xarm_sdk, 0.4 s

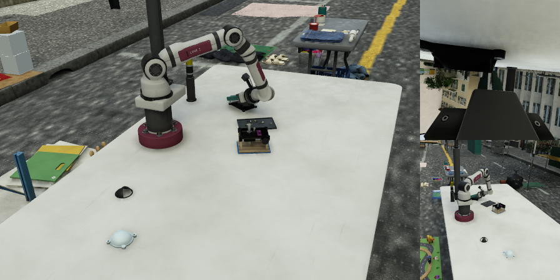R 131 391 793, -81 46 -37, -49 -87 -2, 8. Camera 815 -1242 1535, -39 79 -47, 91 42 -4
arm.set_servo_cartesian([131.4, 390.6, 793.2, -177.4, 68.1, -26.8])
arm.set_gripper_position(88)

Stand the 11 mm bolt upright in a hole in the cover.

arm.set_servo_cartesian([131.2, 390.3, 791.0, -175.9, 68.2, -25.5])
arm.set_gripper_position(3)
